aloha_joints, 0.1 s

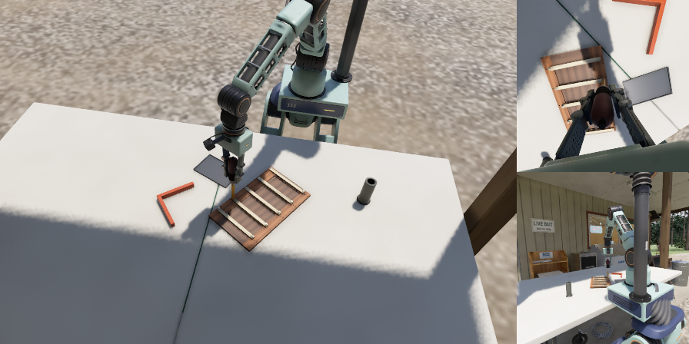R joints 8 33 -19 90 12 58 -1, 529 -201 147, 2 -1 -100, -50 -87 0, 30. Torso joints 279. Base. Camera 1290 -49 1035, -66 -6 -75, -15 99 5
[0.142, 0.572, -0.334, 1.579, 0.210, 1.005, -0.017, 0.22, 0.279, 0.000, 0.000, 0.000]

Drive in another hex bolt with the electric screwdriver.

[0.143, 0.578, -0.333, 1.584, 0.211, 0.997, -0.018, 0.01, 0.279, 0.000, 0.000, 0.000]
